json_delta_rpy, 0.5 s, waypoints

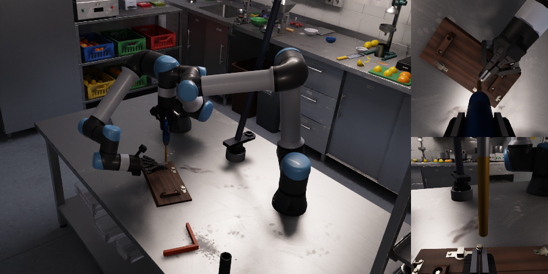R 415 -62 828, -91 33 -25, 34 94 0, 2. L 389 -49 1033, 1 0 -100, 31 -95 0, 32. Camera 1267 1270 1892, -56 -67 -50, -79 62 5

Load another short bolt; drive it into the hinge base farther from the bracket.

{"right": {"position": {"x": -6.7, "y": 3.2, "z": 0.5}, "rotation": {"roll": 0.1, "pitch": 0.3, "yaw": -0.3}, "grip": 0.00}, "left": {"position": {"x": -0.7, "y": 0.6, "z": 1.0}, "grip": 0.26}}
